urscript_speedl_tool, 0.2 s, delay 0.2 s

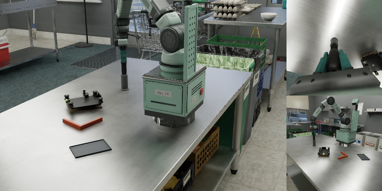R -121 533 2023, 0 100 0, 6 0 -100, 34. Camera 713, -1 35 94, 100 2 0

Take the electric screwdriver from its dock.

speedl(in_tool([0.001, 0.001, -0.102, 0.00, 0.00, 0.00]), a=5)
rq_move(190)
